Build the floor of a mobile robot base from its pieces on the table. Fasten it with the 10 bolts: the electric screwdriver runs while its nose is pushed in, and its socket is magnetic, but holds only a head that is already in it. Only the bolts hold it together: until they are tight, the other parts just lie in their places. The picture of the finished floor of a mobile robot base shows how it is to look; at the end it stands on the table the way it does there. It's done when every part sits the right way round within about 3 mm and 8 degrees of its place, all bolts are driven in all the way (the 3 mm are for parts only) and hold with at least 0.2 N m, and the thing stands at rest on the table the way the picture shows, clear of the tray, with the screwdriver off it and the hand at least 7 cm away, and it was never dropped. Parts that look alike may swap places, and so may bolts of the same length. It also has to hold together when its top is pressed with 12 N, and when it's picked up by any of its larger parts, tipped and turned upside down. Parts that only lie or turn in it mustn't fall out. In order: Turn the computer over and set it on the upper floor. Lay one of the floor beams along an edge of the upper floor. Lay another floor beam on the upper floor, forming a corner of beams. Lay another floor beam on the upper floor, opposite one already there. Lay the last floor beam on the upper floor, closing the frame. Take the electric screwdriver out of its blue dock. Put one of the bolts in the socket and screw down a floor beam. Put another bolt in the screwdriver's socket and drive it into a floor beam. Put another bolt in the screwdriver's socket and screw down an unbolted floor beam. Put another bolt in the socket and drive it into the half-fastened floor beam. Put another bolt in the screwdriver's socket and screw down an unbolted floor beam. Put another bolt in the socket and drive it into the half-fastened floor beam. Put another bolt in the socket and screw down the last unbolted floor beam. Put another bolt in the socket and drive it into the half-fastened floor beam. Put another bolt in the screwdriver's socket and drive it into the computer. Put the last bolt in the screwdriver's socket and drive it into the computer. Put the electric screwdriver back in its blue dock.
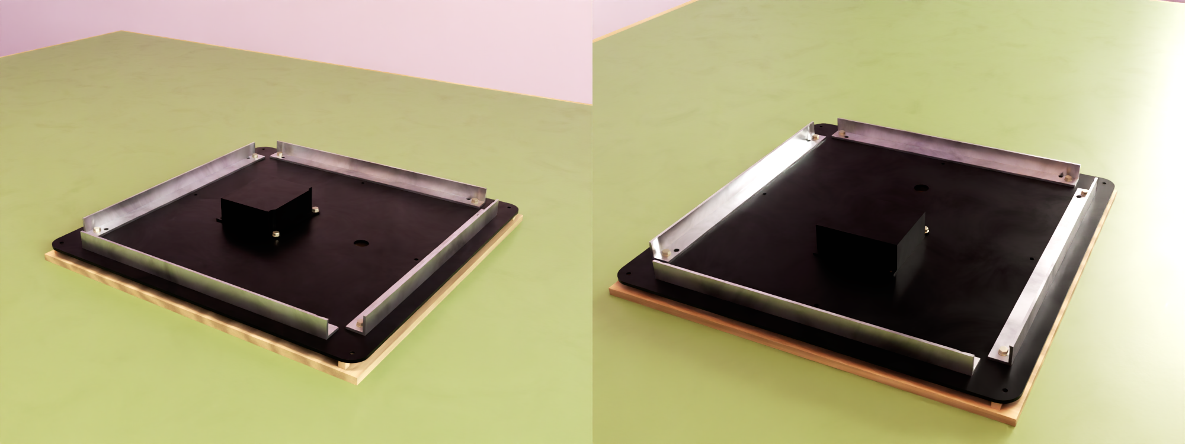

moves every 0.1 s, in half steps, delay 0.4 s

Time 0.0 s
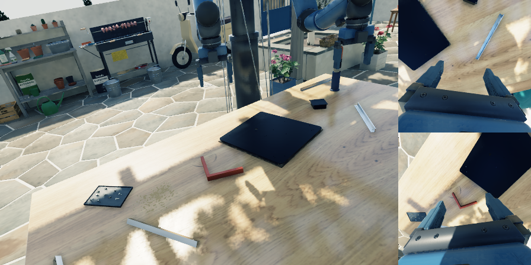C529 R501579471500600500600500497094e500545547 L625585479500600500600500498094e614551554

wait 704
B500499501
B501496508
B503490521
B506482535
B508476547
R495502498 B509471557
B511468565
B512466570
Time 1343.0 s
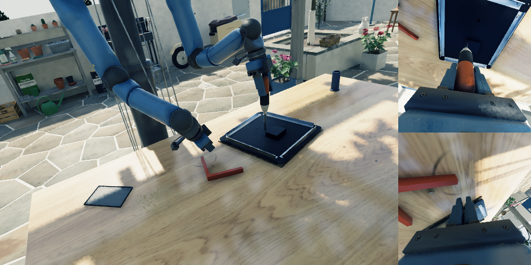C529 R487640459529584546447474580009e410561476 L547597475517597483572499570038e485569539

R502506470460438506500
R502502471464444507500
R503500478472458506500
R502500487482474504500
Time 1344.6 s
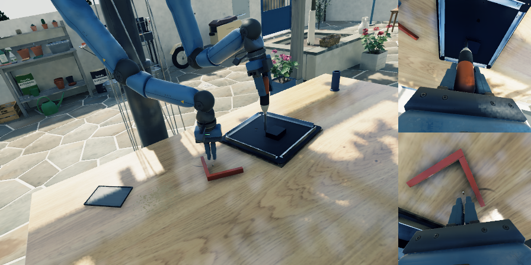C529 R488643447499600500400499510009e420557480 L547597475517597483572500570038e485569539

hold
hold
hold
hold
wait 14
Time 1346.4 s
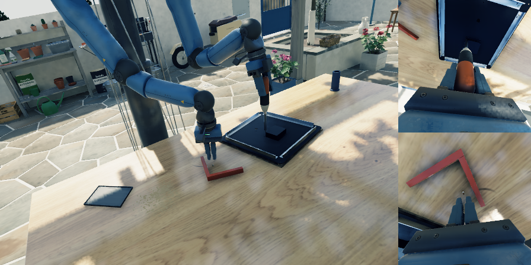C529 R488643447499600500400499510009e420557480 L547597475517597483572500570038e485569539

hold
hold
hold
hold
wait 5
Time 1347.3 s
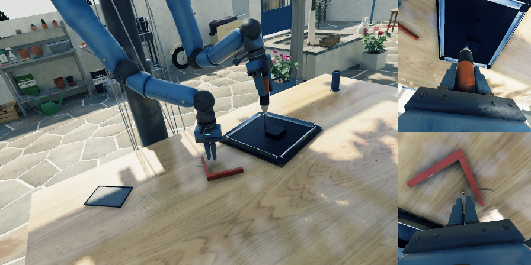C529 R488643447499600500400499510009e420557480 L547597475517597483572500570038e485569539

hold
hold
hold
hold
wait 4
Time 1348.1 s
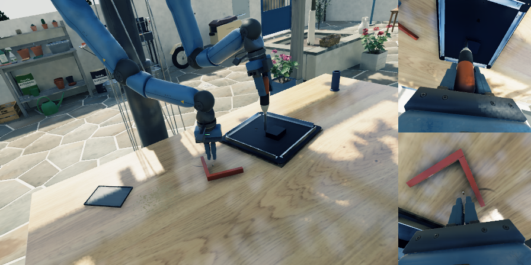C529 R488643447499600500400499510009e420557480 L547597475517597483572500570038e485569539

hold
hold
hold
hold
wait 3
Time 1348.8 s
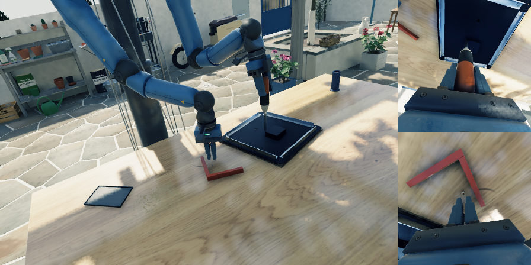C529 R488643447499600500400499510009e420557480 L547597475517597483572500570038e485569539

hold
hold
hold
hold
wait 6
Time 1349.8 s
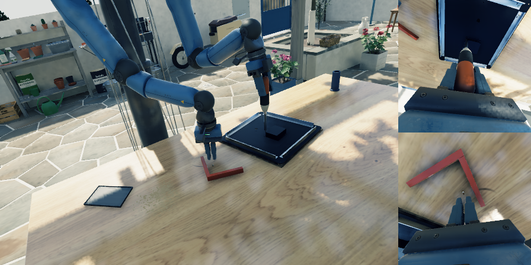C529 R488643447499600500400499510009e420557480 L547597475517597483572500570038e485569539

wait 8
R500508500500498500500 L496500501
R500518500499496498500 L490504502
R500522500499496498500 L490508502
R500522500 L494512502
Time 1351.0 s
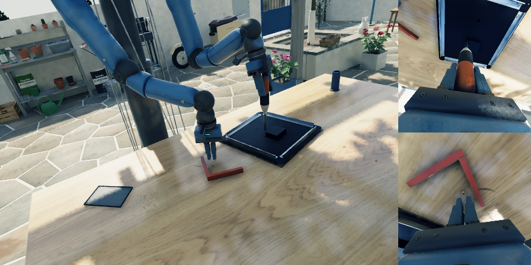C529 R488643447499600500400499510009e420557480 L547597475517597483572500570038e485569539

R500520500500498500500 L498512501
R499516503 L499512503
R499508503 L499506503
R498504501
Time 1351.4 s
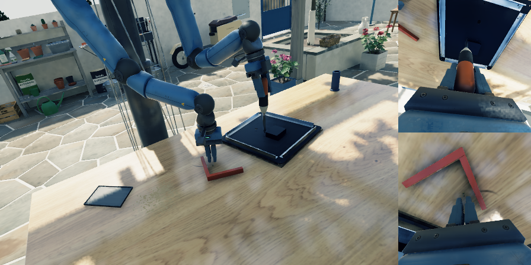C529 R488647447499600500400499507009e422556479 L546599476517597483572499570038e484569540

L500496500
R498502501500500500497
hold
hold
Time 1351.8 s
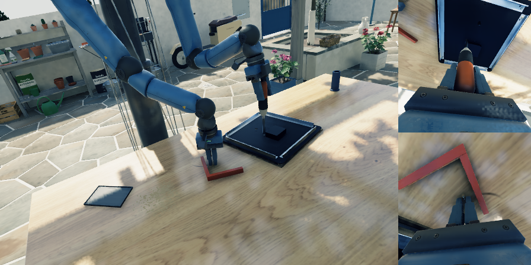C529 R488649447499600500400499507009e423555478 L546602476517597483572500570038e483569541

R498502501500500500507
R498502501500500500497
hold
hold
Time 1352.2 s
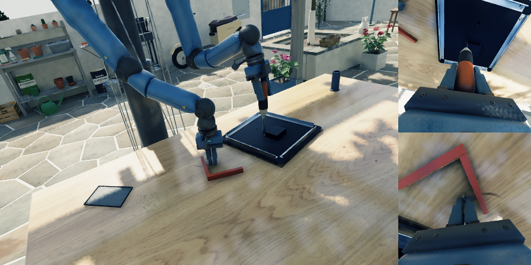C529 R488650447500600500400500507006e423555478 L546602476517597483572500570038e483569541

R500502500500500500497
R498502501 L500498500
hold
hold
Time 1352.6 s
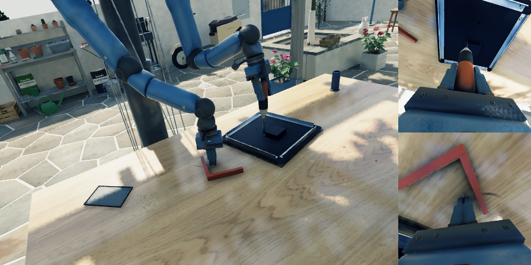C529 R488650447500600500400500507004e423555478 L546602476517597483572499570038e483569541

hold
hold
hold
hold
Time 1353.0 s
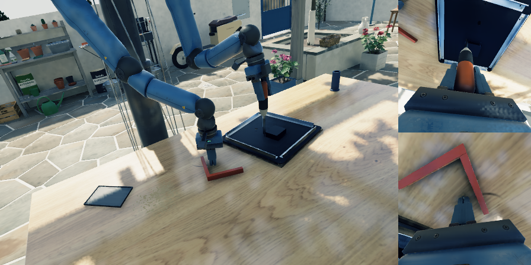C529 R488650447500600500400500506002e423555478 L546602476517597483572500570038e483569541

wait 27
R498494501 L502498499
R498482501 L503498497
R500468500505514496500 L503498497
R499462503514534493500 L500500500
R497466503523550487500
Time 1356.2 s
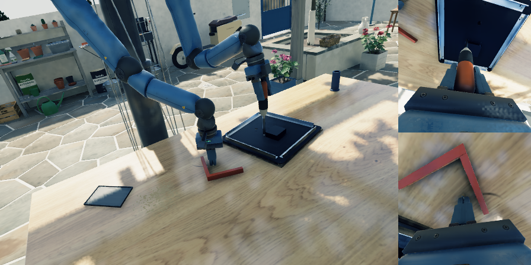C529 R488649447500600500400500506002e423555478 L546602476517597483572500570038e483569541

R496476501529562485500 L497498499499500498500
R498482501531568487500 L499498498
R501482502534568488500
R501482502535568490500
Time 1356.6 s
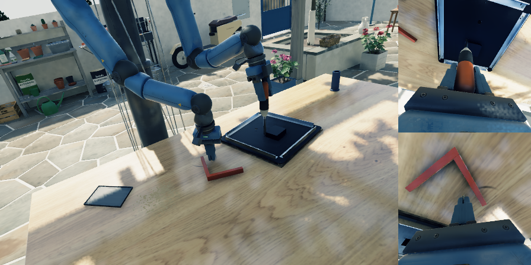C529 R488642447507599509405504530002e417559479 L546602475517597483572500570038e484569540

R499484503536568493500 L501498502
R500484500538566495500
R499484498540564494500 L497498503
R499486498541564496500
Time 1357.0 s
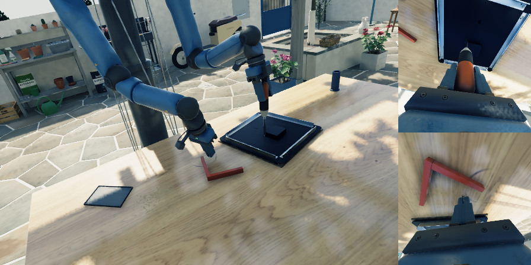C529 R487638447525593525433498574002e410562478 L546602475517597484572499570038e484569540

R500488500544564497500 L496496501
R500488500546562498500 L497496499
R497488499547560500500 L499498496
R499488496549560499500 L501498497
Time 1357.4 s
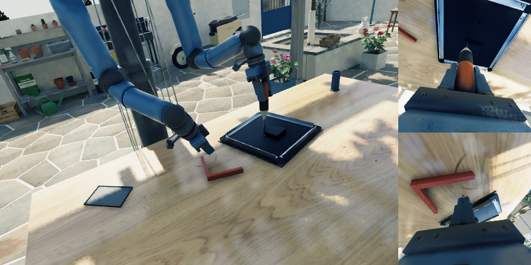C529 R487635447544583535477473593002e404564478 L546603476517597483572499570038e483569541

R499490496551558499500 L504496499
R501492496551556499500 L503498501
R499492496553556500500 L501498504
R499492496555554499500
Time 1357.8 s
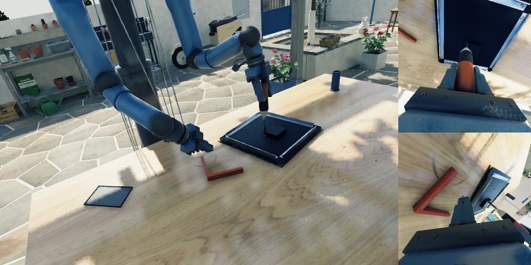C529 R488632447560571537514445582002e400565479 L546603475517597484572499570038e483569541

R499494496555552499500 L498500501
R498494494557552499500
R496494495559550498500
R497496492559548498500
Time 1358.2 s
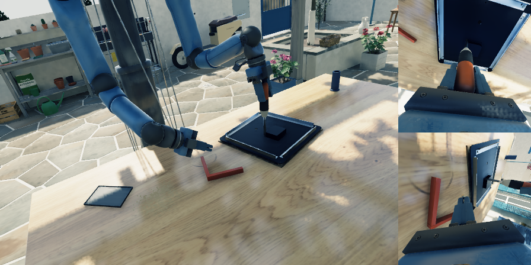C529 R487631446577555532545417534002e393568483 L546603475517597483572500570038e484569541

R495498493561548497500
R495498491562548495500
R495500491561546493500
R497500492561544493500
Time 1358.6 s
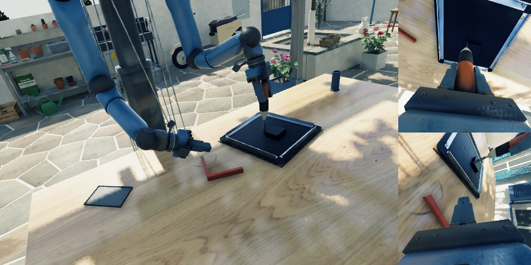C529 R487630445588542522547415477002e389569487 L546603475517597483572499570038e483569541

R495502493563542492500
R495502491562542488500
R495506491562542488500
R495506491557538488500
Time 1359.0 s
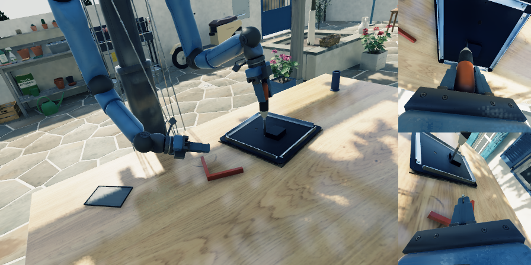C529 R486630443595532506526437427002e386570491 L546603475517597483572499570038e484569541

R494506494551532488500
R494504496538524493500
R497502497524514496500
R499500498511508496500
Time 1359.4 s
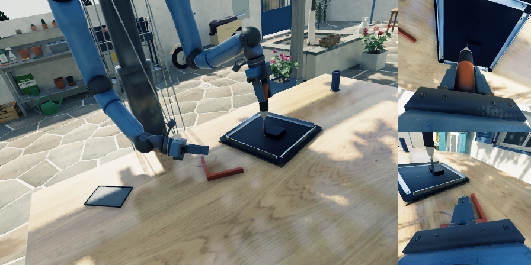C529 R485630440596524489495478403002e384570494 L546603475517597483572499570038e483569541

R500500500
hold
hold
hold
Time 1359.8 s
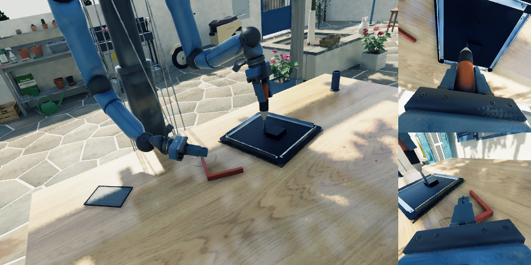C529 R485631440596523482481499402002e382571496 L546603475517597483572499570038e483569541

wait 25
L500498500
L501500497
L503504497
L503508497
L502510499
hold
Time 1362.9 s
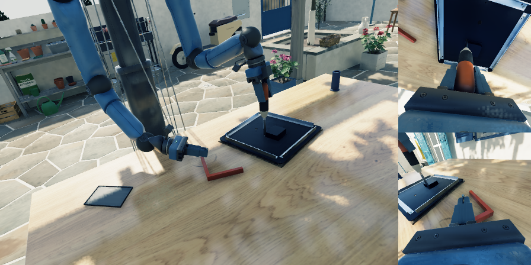C529 R485631440596523481481499402002e382571496 L546603475517597483572499570038e484569540

L502508499
hold
hold
L502508499
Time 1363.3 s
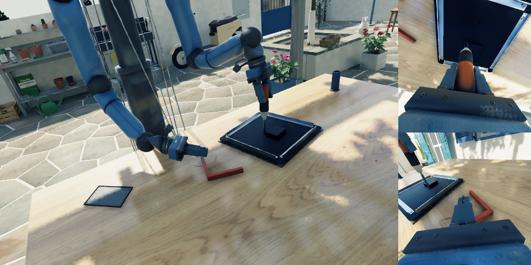C529 R485631440596523481481499402002e382571496 L546604475516597484572499570038e484569540

hold
hold
L502508499
hold
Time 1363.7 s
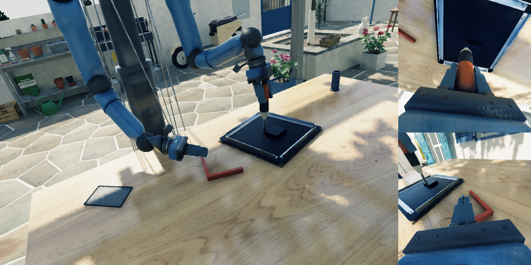C529 R485631440596523481481499402002e382571496 L546604475516597484572499570038e484569540

L502510499
hold
hold
L502510499
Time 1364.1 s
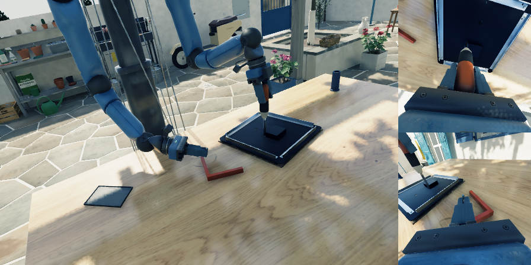C529 R485631440596523481481499402002e382571496 L546604475516597484572499570038e484569540

hold
hold
L501510502
hold
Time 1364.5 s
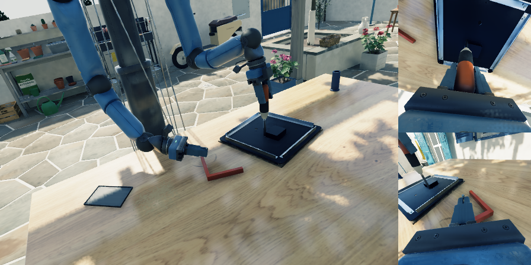C529 R485631440596523481481499402002e382571496 L546605475516597484572499570038e484569540

L502510499
hold
hold
hold
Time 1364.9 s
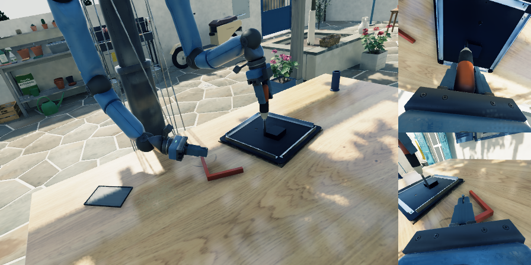C529 R485631440596523481481499402002e382571496 L546605475517597483572500570038e484569541

hold
hold
hold
hold
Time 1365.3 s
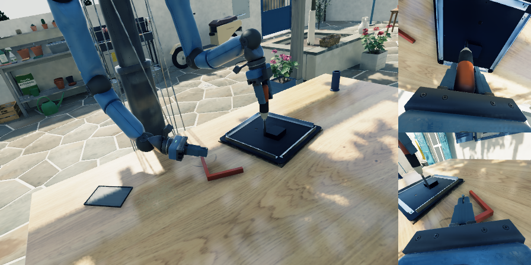C529 R485631440596523481481499402002e382571496 L546605475517597484572499570038e484569540

hold
hold
hold
hold
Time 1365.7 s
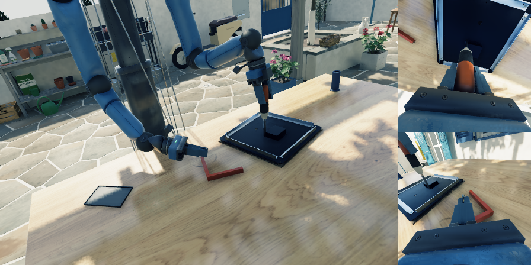C529 R485631440596523481481499402002e382571496 L546605475517597484571500570038e484569540

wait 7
L502504499
L502498499
L500496500
L499496498
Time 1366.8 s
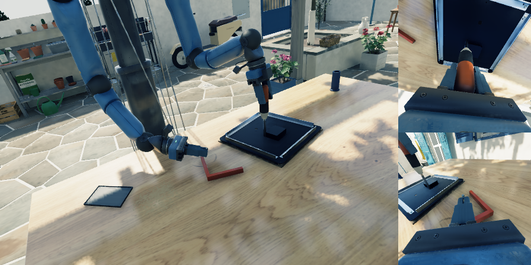C529 R485631440596523481481499402002e382571496 L546605475517597484572499570038e484569540

L499496498
hold
L500500500
L500504500
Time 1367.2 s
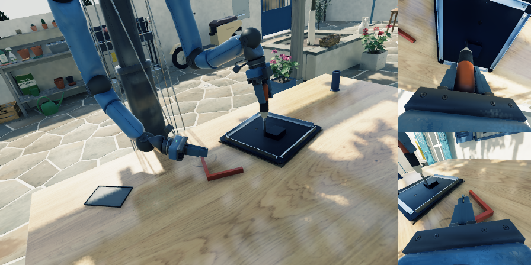C529 R485631440596523481481499402002e382571496 L546604475517597484572499570038e484569540

L500508500
L502512499
L502512499
hold
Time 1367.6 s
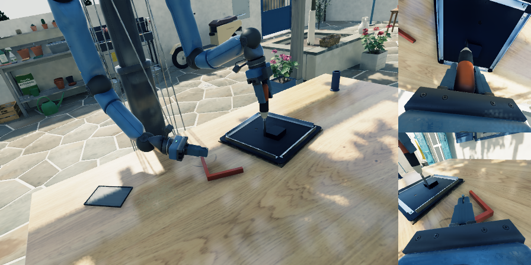C529 R485631440596523481481499402002e382571496 L546604475517597484572499570038e484569540

hold
hold
hold
hold
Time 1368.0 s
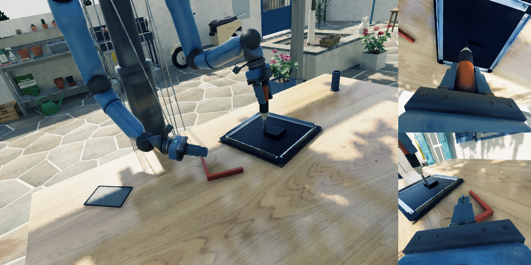C529 R485631440596523481481499402002e382571496 L546605475517597484572499570038e484569541

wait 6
L502502499
L502494499
L502484499
L502472499
L491454493499504498500
L468450482499512498500
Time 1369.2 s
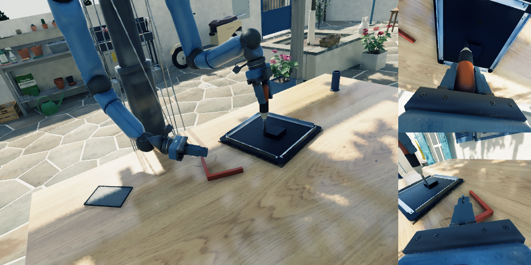C529 R485631440596523481481499402002e382571496 L546604475517597484572499570038e484569540

L445454467497520499500
L426462454500526500500
L417466447500530500500
L414468446500534500500
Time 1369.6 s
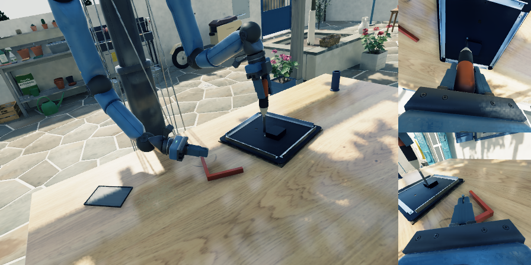C529 R485631440596523481481499402002e382571496 L544597473517597483575499566038e484569539

L414468446501534502500
L413470448501532502500
L414470450498534501500
L414470450498534501500
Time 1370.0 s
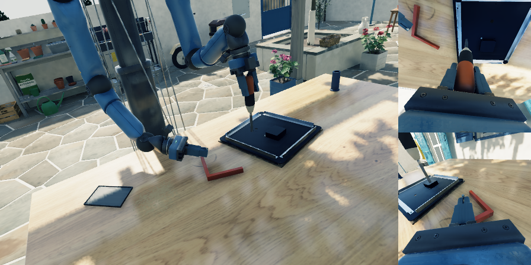C529 R485631440596523481481499402002e382571496 L529590463514597480586499551038e483569536

L412474451498530501500
L411482449498526501500
L417492451501518502500
L430502453
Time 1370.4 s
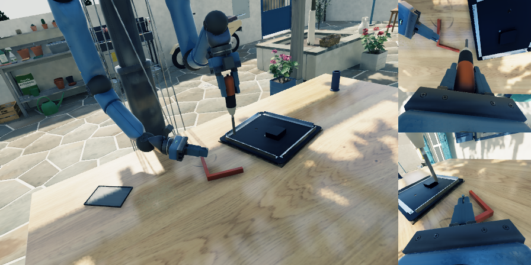C529 R485631440596523481481499402002e382571496 L507583451507597477597499525038e480567529

L447508466
L470512487
L488512502
R501498502
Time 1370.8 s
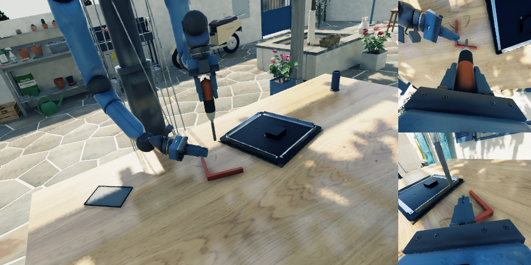C529 R485631440596523481481499402002e382571496 L491581441504597476599499511038e478566523

hold
L501498502503500501500
hold
hold
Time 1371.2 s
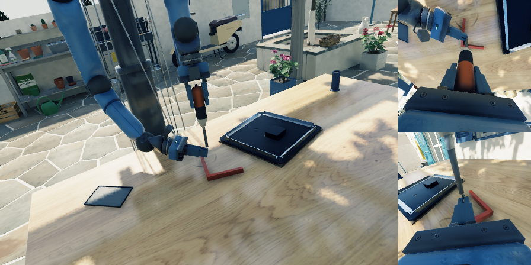C529 R485631440596523481481499402002e382571496 L485584438503597476599500511038e475565522

hold
hold
L499496503
hold
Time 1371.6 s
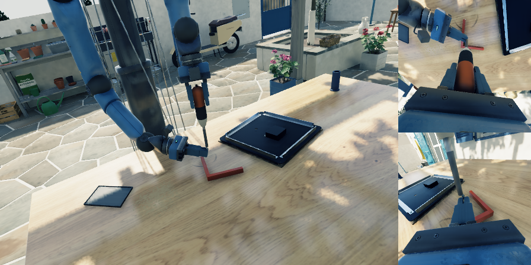C529 R485631440596523481481499402002e382571496 L485584438503597477599500511038e476565521

hold
hold
hold
hold
hold
